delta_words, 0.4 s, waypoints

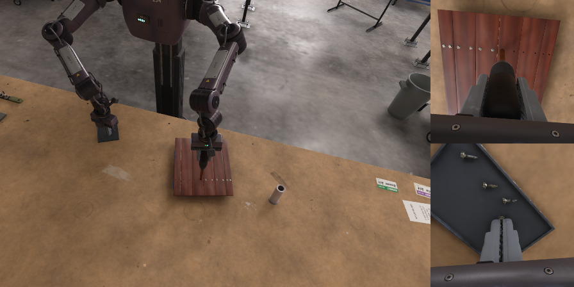R -395 1023 857, 0 100 0, 93 0 -36, 2. L 61 837 612, 0 100 0, -100 0 -6, 33. Base. Camera 1038, 10 77 63, 99 -12 0

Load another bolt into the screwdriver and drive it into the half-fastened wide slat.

R down 1 close 2 L down 7 tipaway 0 close 33 B500500500
